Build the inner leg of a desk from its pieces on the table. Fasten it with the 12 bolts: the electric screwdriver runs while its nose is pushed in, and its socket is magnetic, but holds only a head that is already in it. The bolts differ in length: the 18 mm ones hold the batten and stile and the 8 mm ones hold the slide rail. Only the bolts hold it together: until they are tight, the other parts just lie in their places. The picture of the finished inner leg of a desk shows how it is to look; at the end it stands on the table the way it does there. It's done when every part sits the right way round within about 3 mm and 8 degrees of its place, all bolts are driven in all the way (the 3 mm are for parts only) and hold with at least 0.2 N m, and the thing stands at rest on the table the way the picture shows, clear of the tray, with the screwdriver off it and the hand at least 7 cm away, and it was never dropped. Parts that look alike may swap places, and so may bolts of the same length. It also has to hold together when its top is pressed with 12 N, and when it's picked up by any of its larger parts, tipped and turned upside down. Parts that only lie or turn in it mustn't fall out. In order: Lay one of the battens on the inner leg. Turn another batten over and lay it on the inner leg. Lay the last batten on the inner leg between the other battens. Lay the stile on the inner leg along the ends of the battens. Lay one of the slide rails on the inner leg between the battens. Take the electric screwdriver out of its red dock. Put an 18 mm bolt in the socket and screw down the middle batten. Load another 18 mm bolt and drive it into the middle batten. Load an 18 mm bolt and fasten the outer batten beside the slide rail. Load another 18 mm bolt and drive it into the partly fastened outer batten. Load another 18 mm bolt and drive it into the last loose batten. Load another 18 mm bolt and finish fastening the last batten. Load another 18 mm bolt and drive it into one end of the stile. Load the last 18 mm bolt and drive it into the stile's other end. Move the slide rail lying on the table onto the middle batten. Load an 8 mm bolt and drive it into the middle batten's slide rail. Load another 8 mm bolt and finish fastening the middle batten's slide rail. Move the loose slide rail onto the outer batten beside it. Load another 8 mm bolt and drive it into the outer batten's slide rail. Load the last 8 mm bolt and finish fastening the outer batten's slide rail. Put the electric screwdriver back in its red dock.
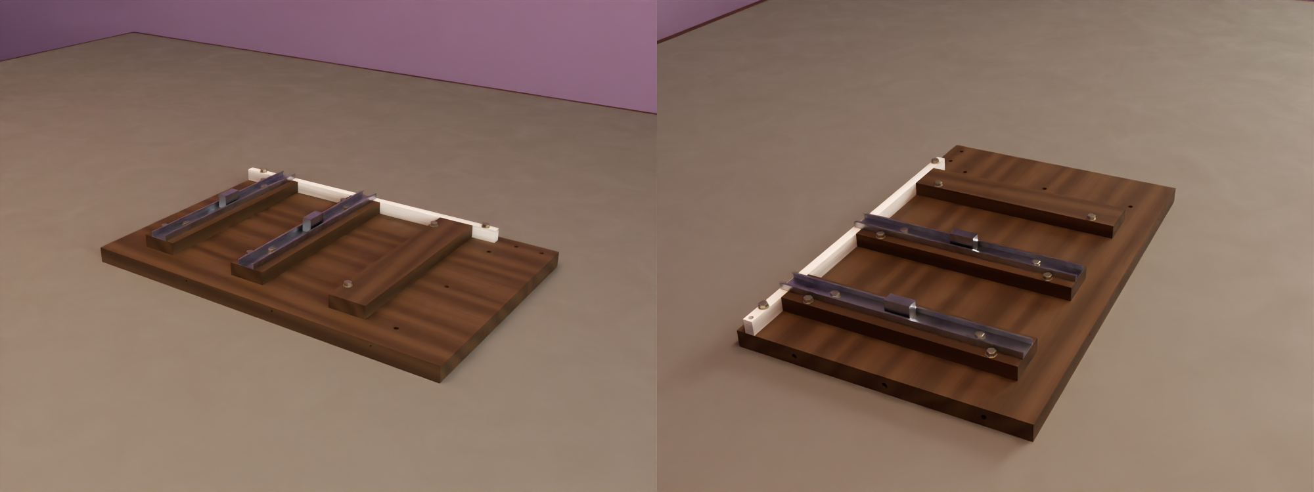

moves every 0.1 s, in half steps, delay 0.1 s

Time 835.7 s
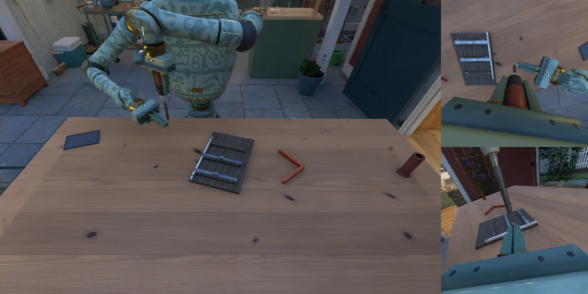C544 R448637423583522450448500414002e351614501 L451599421499600500414499551031e519558440

hold
hold
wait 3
R500498500498500499500
hold
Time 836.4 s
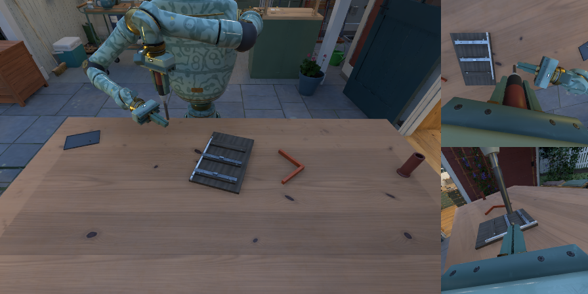C544 R448637422584522450448500414002e351614501 L451599421499600500414499551031e519558440

hold
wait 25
L499498502
L495502504
L489506507
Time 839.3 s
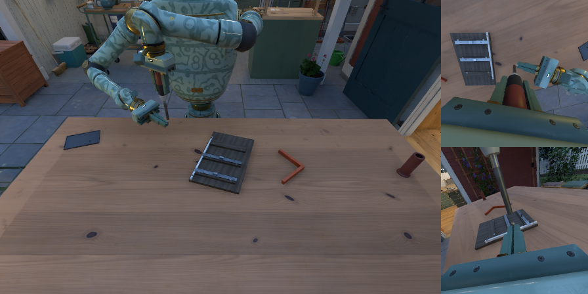C544 R448637422584522450448500414002e351614501 L450599421499600500414499551031e519558440

L486510508
L489510507
L495508504
L499506502
